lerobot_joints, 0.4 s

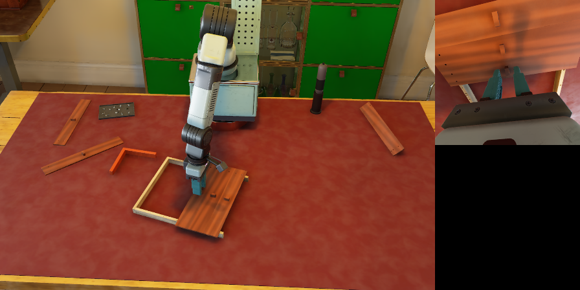R joints -6 55 -13 106 28 23 79, 462 -65 52, 0 0 -100, 96 -28 0, 28. Camera 1525 58 1129, -77 -4 -64, -5 100 -1
{"j1.pos": -5.7, "j2.pos": 54.7, "j3.pos": -12.9, "j4.pos": 106.0, "j5.pos": 27.7, "j6.pos": 22.9, "j7.pos": 78.7, "grip.pos": 30}

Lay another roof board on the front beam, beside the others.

{"j1.pos": 6.1, "j2.pos": 50.6, "j3.pos": -9.7, "j4.pos": 107.3, "j5.pos": 18.1, "j6.pos": 24.0, "j7.pos": 63.3, "grip.pos": 30}
